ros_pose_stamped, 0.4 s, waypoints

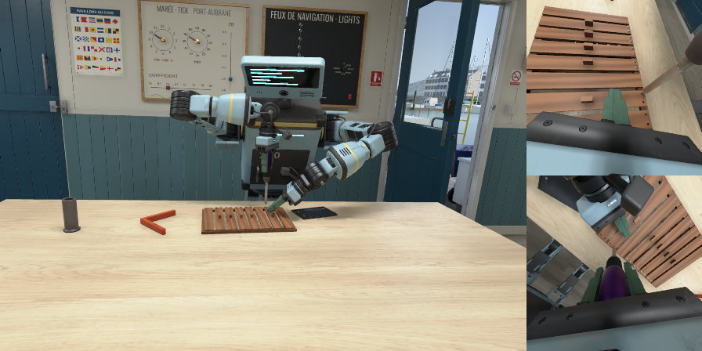R 398 -96 929, 0 0 -100, 87 -50 0, 34. L 455 -82 789, -13 -74 -67, -98 18 0, 0. Base. Camera 1620 -242 1194, -97 11 -23, 10 99 4
right_pose: {position: {x: 0.3978, y: -0.0964, z: 0.9288}, orientation: {x: 0.866, y: 0.499, z: 0.000, w: 0.001}}
right_gripper: {position: 0.0341}
left_pose: {position: {x: 0.4547, y: -0.0817, z: 0.7889}, orientation: {x: 0.585, y: -0.701, z: 0.264, w: 0.312}}
left_gripper: {position: 0.0000}
base: {forward: 0.0000, left: 0.0000, turn_left: 0.000}

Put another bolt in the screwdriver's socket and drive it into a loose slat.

right_pose: {position: {x: 0.3974, y: -0.0964, z: 0.9227}, orientation: {x: 0.866, y: 0.499, z: 0.000, w: 0.001}}
right_gripper: {position: 0.0000}
left_pose: {position: {x: 0.4542, y: -0.0810, z: 0.7852}, orientation: {x: 0.586, y: -0.702, z: 0.261, w: 0.311}}
left_gripper: {position: 0.0004}
